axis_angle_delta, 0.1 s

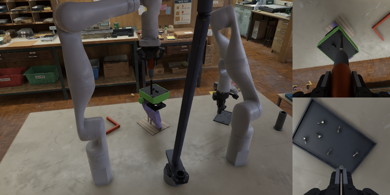R 394 -392 68, 1 1 -100, -99 15 0, 2. L 336 45 445, 30 -6 -95, 18 98 0, 34. Camera -644 199 813, 86 -11 -50, -14 -99 -3

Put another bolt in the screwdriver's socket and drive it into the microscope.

right position: -0.4 1.4 2.0; rotation: 0.24 -0.07 0.97 14.2; gripper: 0.0
left position: 0.0 0.0 -0.1; rotation: -0.66 -0.75 -0.08 0.4; gripper: 0.0
